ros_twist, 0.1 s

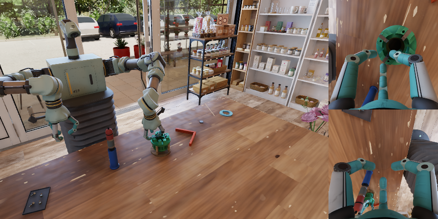R 402 -192 959, 0 0 -100, -86 52 0, 40, tips 0 -28 132, 24 14 132, -24 14 132. L 521 206 869, -25 24 -94, 73 68 -2, 34, tips 0 25 147, 21 -13 147, -22 -13 147. Base. Camera 1252 -254 1460, -72 52 -46, 59 81 -1

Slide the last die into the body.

right_twist: {linear: {x: 0.000, y: 0.000, z: 0.000}, angular: {x: 0.00, y: 0.00, z: 0.00}}
right_gripper: {position: 0.040}
right_thumb: {thumb_x: 0.000, thumb_y: 0.000, thumb_z: 0.000}
right_index: {index_x: 0.000, index_y: 0.000, index_z: 0.000}
right_middle: {middle_x: 0.000, middle_y: 0.000, middle_z: 0.000}
left_twist: {linear: {x: 0.020, y: 0.013, z: 0.070}, angular: {x: 0.00, y: 0.00, z: 0.00}}
left_gripper: {position: 0.034}
left_thumb: {thumb_x: 0.000, thumb_y: 0.000, thumb_z: 0.000}
left_index: {index_x: 0.000, index_y: 0.000, index_z: 0.000}
left_middle: {middle_x: 0.000, middle_y: 0.000, middle_z: 0.000}
cmd_vel: {linear: {x: 0.000, y: 0.000}, angular: {z: 0.00}}
